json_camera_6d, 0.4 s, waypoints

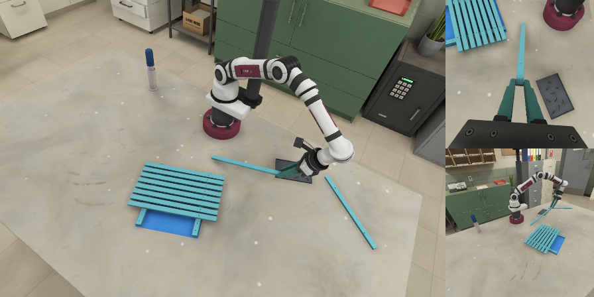R 208 84 972, -50 32 81, 55 -61 58, 17. Camera 902, 9 -65 -75
{"arm": {"position": [0.208, 0.084, 0.972], "rotation": [-0.673, -0.729, -0.129, 0.546, -0.606, 0.578], "gripper": 0.017}}

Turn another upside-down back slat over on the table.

{"arm": {"position": [0.224, 0.149, 1.025], "rotation": [-0.712, -0.699, -0.066, 0.541, -0.605, 0.584], "gripper": 0.016}}
